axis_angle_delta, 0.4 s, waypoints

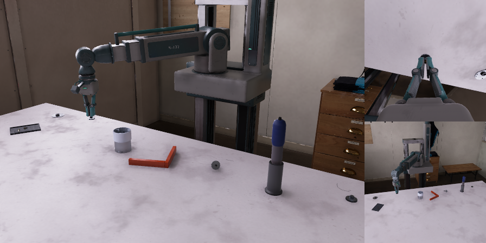R 474 -318 69, 0 0 -100, 35 -94 0, 4. Base. Camera 1390 753 515, -78 -53 -34, -56 83 0

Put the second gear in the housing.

position: 0.0 0.0 0.3; gripper: 0.0
base: 0.0 -0.1 0.0
